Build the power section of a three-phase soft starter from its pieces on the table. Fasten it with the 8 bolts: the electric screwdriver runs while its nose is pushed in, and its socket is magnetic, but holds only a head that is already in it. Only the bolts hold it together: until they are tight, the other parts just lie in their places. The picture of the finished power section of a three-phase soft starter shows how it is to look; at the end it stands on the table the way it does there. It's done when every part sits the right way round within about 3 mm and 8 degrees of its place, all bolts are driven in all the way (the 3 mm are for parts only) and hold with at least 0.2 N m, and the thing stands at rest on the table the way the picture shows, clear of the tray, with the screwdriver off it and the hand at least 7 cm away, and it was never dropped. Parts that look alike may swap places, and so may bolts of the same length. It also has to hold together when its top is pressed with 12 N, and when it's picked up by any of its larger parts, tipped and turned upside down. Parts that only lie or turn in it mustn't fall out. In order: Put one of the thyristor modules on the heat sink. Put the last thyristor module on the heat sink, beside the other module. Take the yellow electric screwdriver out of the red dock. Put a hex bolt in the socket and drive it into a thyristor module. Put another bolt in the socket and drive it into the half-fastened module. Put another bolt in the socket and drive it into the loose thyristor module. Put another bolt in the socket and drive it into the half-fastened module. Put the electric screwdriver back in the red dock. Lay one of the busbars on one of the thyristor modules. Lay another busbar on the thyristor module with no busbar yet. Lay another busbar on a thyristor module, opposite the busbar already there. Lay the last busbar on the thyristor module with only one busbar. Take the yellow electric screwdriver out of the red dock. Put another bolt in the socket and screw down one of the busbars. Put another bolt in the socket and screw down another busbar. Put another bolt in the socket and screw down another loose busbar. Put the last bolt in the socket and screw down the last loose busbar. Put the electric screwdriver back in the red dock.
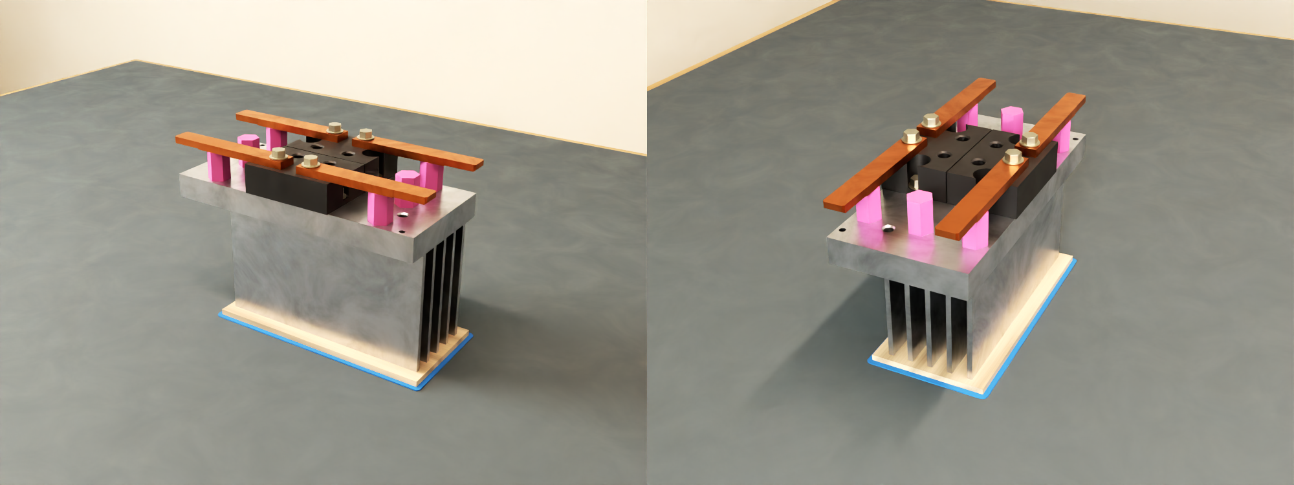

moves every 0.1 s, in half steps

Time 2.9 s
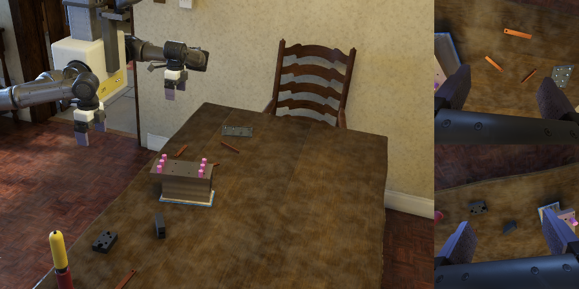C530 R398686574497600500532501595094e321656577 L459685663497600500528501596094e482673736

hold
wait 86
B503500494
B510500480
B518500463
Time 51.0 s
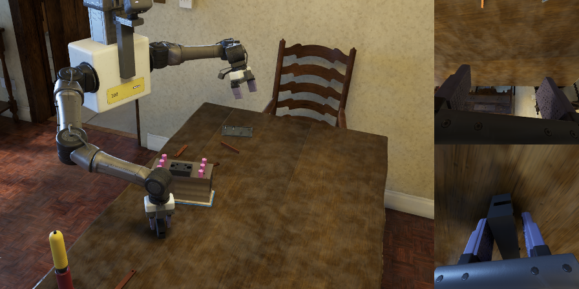C530 R459754546499600503597501525038e383694572 L534698695529592474560504580094e522677786

hold
hold
hold
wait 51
R500490500 L494498494497504501500
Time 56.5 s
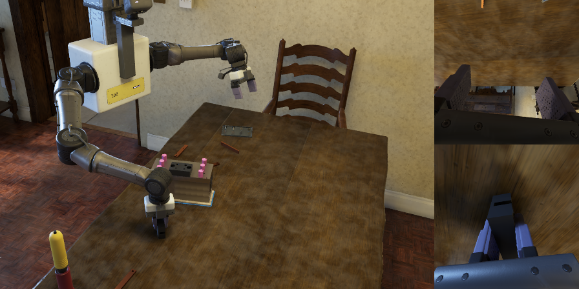C530 R459754546499600503597501525024e383694572 L534698695529592474560504580094e522677786

R500470500 L483496485495512501500
R502448501 L472494474492522502500
R502434501500498500500 L461492465490530501500
R504422509503496499500 L458490461487534502500
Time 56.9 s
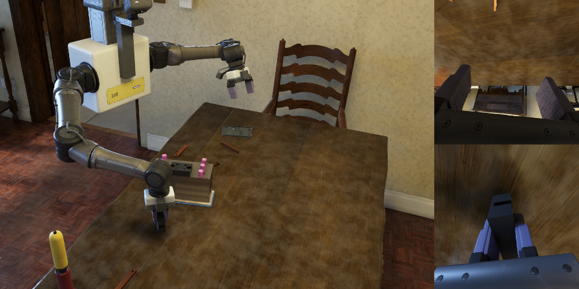C530 R459745546499600503597500525024e382690571 L529697691524591466570508571094e522677785

R507412520504494498500 L459490464487534502500
R511406532507492497500 L460492466489532503500
R514402539508490495500 L461492467489530503500
R516402547510488495500 L464492467489528503500
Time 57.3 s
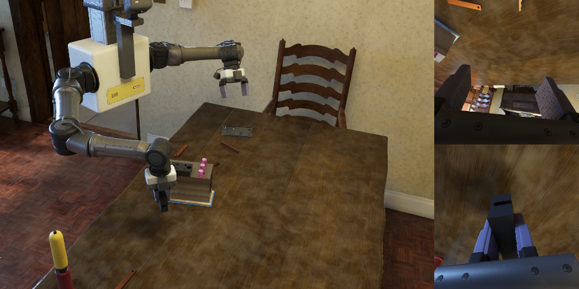C530 R461726552501600506595497530024e381682570 L521695684513588454584514552094e523679783

R517404557511486493500 L461492467489528503500
R520408568512484491500 L459492468489530503500
R522416576515482490500 L457490467487532502500
R526428585519478488500 L460490466487532502500e506502483
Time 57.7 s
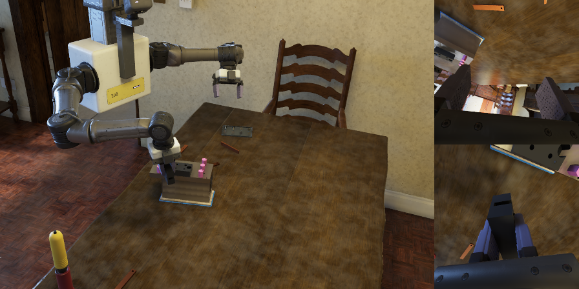C530 R464707565506599515591488540024e381676570 L513693678501584446593519532094e524680779

R529440595520476486500e516484505 L460492466487532502500
R531454603520476486500 L460492469489530503500
R533466608520474486500 L460490469489530503500
R531482607520474486500 L462492470489530503500
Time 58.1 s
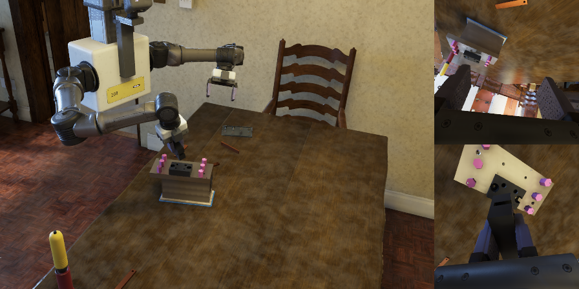C530 R470697586511595530581474553024e385674571 L505691672487579440597522509094e526680775

R530488602520474486500 L460490469489530503500
R527496591517478487500 L459490468489530503500
R522502576516482489500 L455488466487532502500
R522504576516482489500 L457490470487530502500
